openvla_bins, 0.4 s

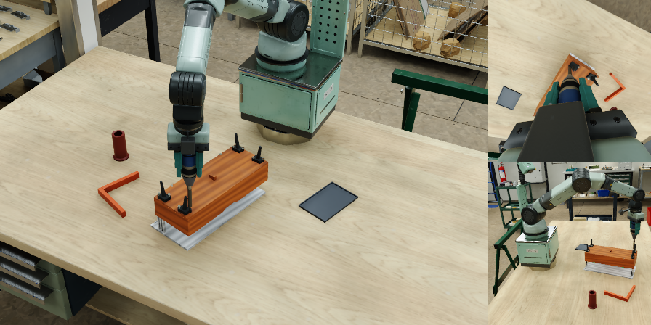R -131 18 1609, -3 80 59, -100 -1 -4, 37. Camera 1239, 0 -80 -61

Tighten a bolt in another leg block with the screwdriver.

128 130 130 128 128 128 74
